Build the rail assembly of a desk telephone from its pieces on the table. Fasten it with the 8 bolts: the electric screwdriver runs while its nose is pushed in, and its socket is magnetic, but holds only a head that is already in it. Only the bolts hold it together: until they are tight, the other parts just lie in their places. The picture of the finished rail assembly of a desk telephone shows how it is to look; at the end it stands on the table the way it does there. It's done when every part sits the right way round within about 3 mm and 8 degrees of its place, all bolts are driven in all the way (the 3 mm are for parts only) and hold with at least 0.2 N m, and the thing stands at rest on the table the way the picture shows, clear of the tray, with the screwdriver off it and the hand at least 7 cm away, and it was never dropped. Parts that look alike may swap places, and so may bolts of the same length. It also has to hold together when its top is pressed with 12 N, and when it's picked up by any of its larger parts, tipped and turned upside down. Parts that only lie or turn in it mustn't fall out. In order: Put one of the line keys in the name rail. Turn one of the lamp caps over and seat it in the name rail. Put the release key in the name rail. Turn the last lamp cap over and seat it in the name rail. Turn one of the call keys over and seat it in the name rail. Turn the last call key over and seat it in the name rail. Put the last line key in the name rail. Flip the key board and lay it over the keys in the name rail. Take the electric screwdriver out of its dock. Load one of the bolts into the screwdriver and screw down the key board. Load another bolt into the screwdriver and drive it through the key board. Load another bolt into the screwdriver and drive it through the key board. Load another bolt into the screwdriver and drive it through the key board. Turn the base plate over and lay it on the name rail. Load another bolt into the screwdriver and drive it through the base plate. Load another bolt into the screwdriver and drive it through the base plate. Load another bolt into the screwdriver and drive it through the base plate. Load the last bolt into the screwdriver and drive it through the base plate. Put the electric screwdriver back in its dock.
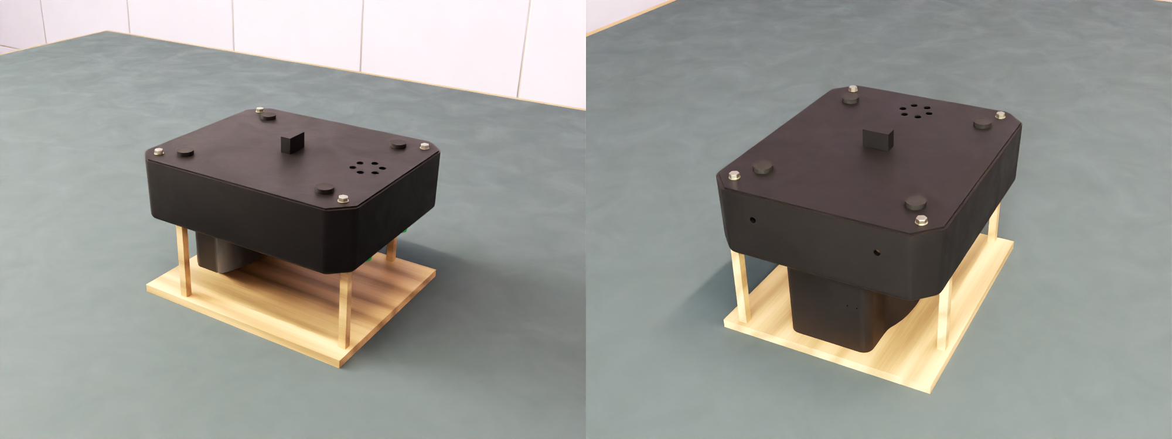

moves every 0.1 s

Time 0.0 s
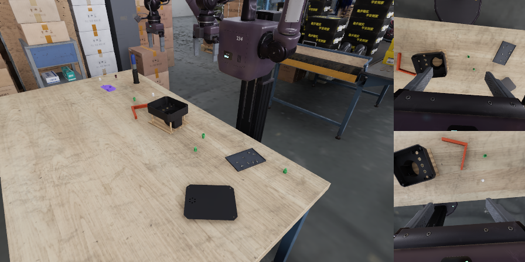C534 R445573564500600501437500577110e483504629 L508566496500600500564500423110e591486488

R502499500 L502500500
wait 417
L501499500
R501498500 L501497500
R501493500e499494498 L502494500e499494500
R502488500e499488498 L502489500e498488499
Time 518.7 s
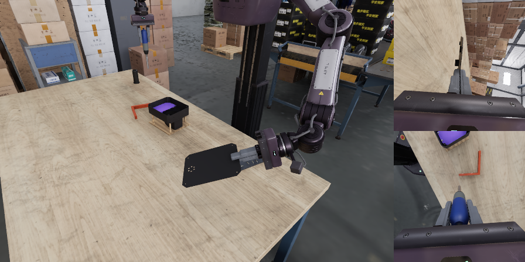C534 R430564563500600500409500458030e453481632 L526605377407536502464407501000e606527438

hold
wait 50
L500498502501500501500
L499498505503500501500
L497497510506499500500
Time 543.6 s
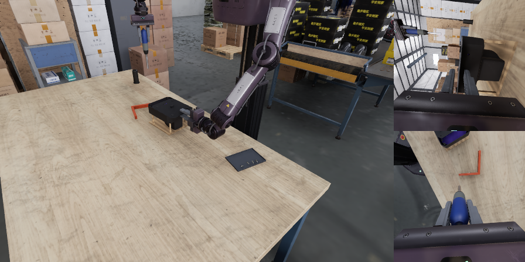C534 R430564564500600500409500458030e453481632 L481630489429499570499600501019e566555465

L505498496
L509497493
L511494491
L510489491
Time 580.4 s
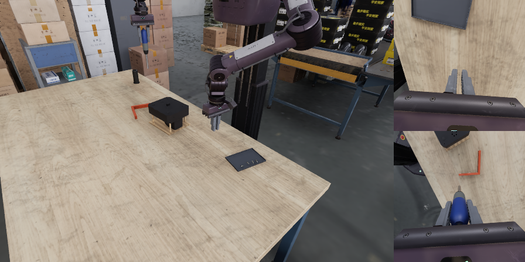C534 R430564564500600500409500458030e453481632 L521633456501600500413501450009e582526435

L517504487500537500500
L516504487501537500500
L516505487500536500500
L515505488500535501500
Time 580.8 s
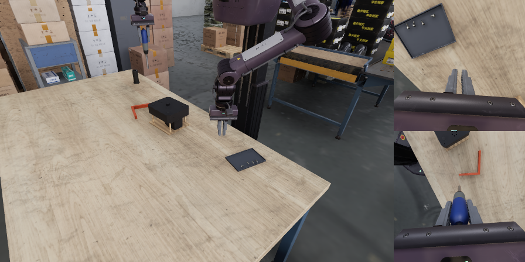C534 R430564564500600500409500458030e453481632 L528635451501600500400501504009e586522433

L516504487500535501500
L517505486500536500500
L517505485500537500500e503490496
L517504485500538500500
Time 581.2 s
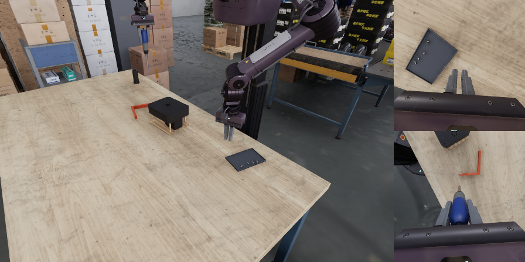C534 R430564564500600500409500458030e453481632 L535638445501600500417501556009e590518431

L517504485500538500500
L517504486500537500500
L517504486500535500500
L516504487500535500500
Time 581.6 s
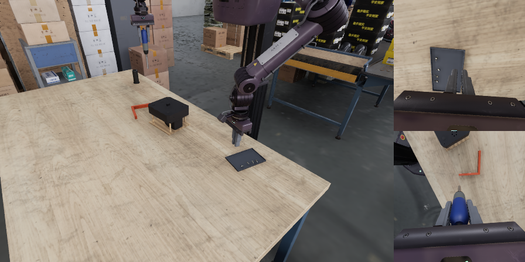C534 R430564564500600500409500458030e453481632 L543640438501600499461501592009e592515430

L517505487500536500500
L517505486500536501500e500493498
L516505486500537501500
L516504486500537500500
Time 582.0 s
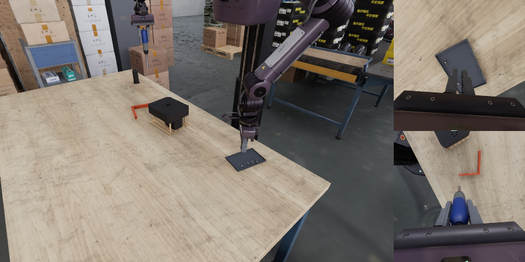C534 R430564564500600500409500458030e453481632 L550642432500600499516501599009e594511429

L516505487500536500500e506501501
L515505488500534500500
L514507491500528500500
L509508494500520500500
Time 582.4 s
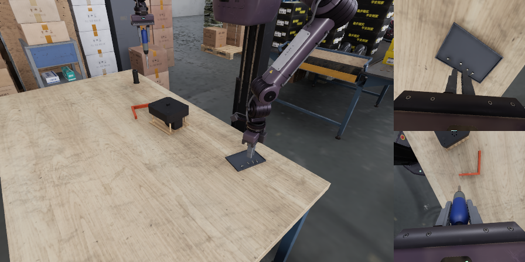C534 R430564564500600500409500458030e453481632 L556645426500600500562500579009e595511430

L506510497500512500500
L503510499500506500500
L502508500
L501505501
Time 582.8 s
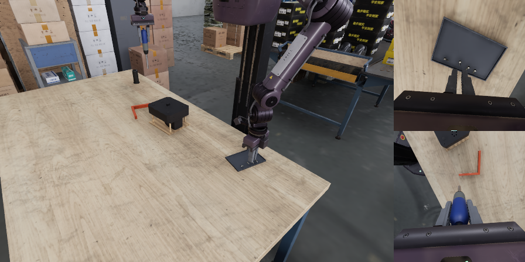C534 R430564564500600500409500458030e453481632 L558649425500600500571500571009e593513430

L501502501
hold
hold
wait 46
L500500501
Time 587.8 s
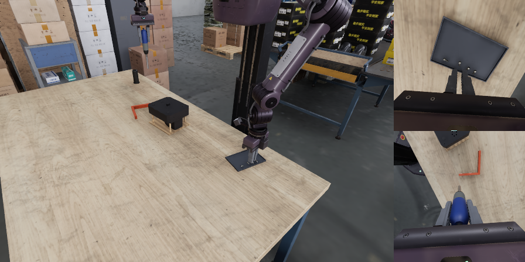C534 R430564564500600500409500458030e453481632 L558650425500600500570500571009e593514430

L499501502
L498503503500501500500
L495505505
L494505507
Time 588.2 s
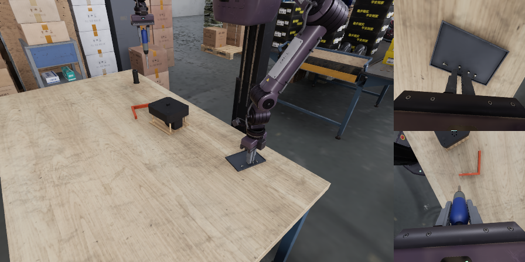C534 R430564564500600500409500458030e453481632 L556652427500600500571500570009e591515430

L495503505
L498502503500501500505
L499501502
hold
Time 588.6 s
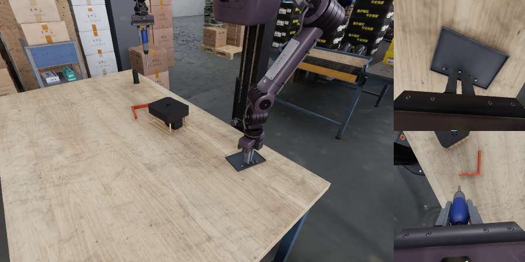C534 R430564564500600500409500458030e453481632 L554653428500600500572500570009e589517431

L501501501
L501503501500500500505
L501505501500500500497
L501505501
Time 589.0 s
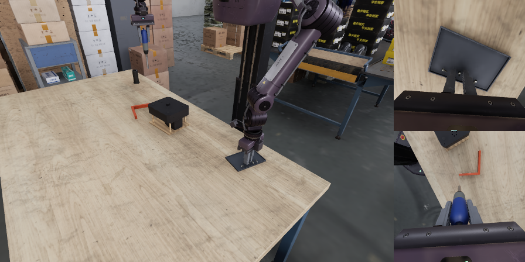C534 R430564564500600500409500458030e453481632 L555655428500600500572500570014e588518431

L501504501
L501502500
L501501500
hold
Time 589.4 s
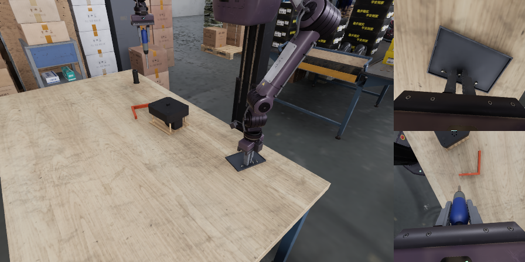C534 R430564564500600500409500458030e453481632 L555656428500600500572500570011e588519431

hold
L501499500500500501496
hold
L501500501
